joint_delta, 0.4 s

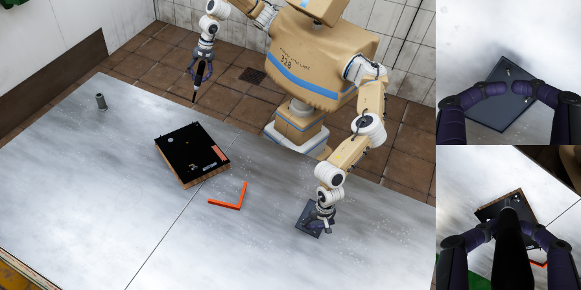R joints 143 34 -126 114 -65 20 26, 428 -268 267, 28 0 -96, -73 65 -21, 22, tips 0 -19 145, 0 20 146. L joints 97 38 -127 50 -65 24 -109, 473 476 34, 0 0 -100, 82 -58 0, 4, tips 0 12 128, 0 -9 128. Torso joints 447. Base. Camera 1184 755 1270, -43 -50 -75, -76 65 0

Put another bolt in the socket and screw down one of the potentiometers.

R501500500500500501500485t500528486i500459475 L500500500500500499501508t500503502i500495503 B500500500
